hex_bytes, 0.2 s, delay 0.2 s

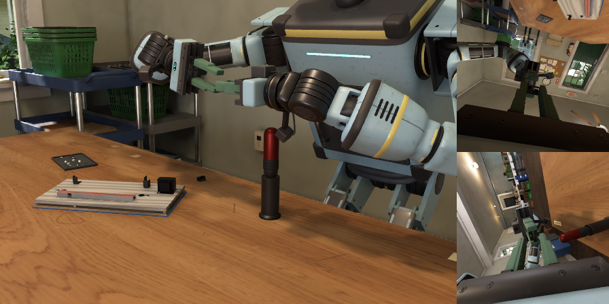R -27 118 1003, 66 21 -72, -15 98 15, 26. L -3 126 977, -71 1 70, -70 1 -71, 22. Base. Camera 409, 0 26 97, 100 0 0

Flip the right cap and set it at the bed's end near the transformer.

8027F785B7D778880DC2C800800800800800800E2B800800800
